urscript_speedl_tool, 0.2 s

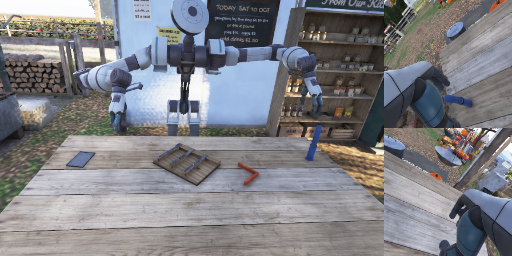R -330 495 1007, 0 100 0, -8 0 -100, 38, tips 22 18 143, 22 98 144, 9 54 92. L 711 419 1251, 13 98 15, -27 -11 96, 89, tips 21 -3 153, 33 -113 154, 9 -113 154. Base. Camera 750, 2 43 90, 100 -5 0

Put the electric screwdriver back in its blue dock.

halt
